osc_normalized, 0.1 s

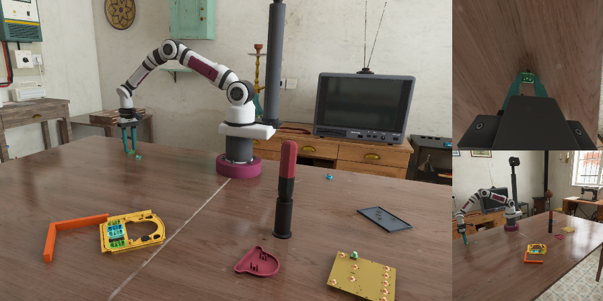R -1 -496 22, 0 0 -100, -92 40 0, 26. Camera 1018 343 416, -89 -34 -30, -37 93 2

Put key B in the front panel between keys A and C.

[0.000, 0.000, 0.000, 0.000, 0.000, 0.000, 0.67]
